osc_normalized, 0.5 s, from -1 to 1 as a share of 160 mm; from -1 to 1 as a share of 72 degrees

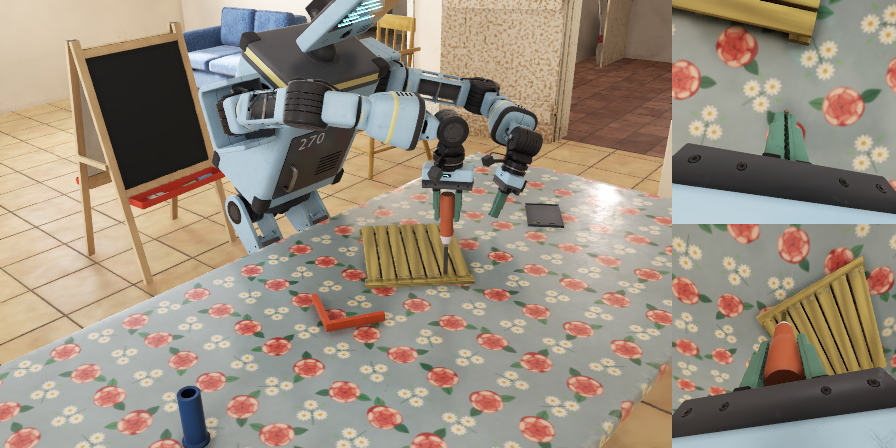R 594 -79 172, 0 1 -100, -86 -50 -1, 34. L 519 245 44, -16 -34 -93, -73 67 -12, 3. Base. Camera 1414 -1212 810, -66 62 -43, 70 71 -4

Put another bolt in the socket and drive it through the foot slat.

[0.002, 0.001, -0.005, 0.000, 0.000, 0.000, 1.00, -0.093, -0.721, 0.013, -0.141, 0.148, 0.121, 0.90, 0.000, 0.000, 0.000]
